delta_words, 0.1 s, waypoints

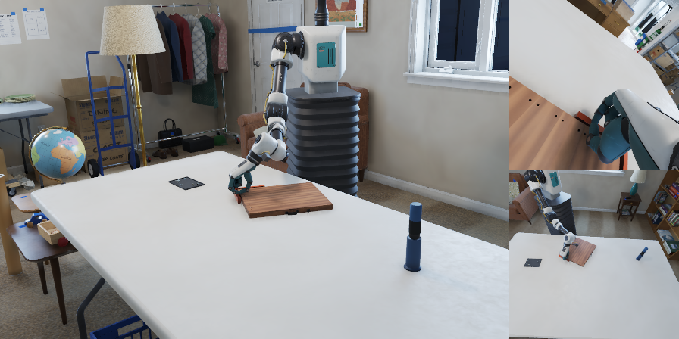R -85 667 1862, -3 100 0, -98 -3 -19, 0, tips 18 41 106, 19 53 108, 7 45 63, -10 43 56, -22 42 51. Base. Camera 692, -1 29 96, 100 4 0

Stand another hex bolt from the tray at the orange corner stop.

R right 1 down 4 near 2 cw 1t501504498i501496497m500500500r500500500l500500500 B500500500
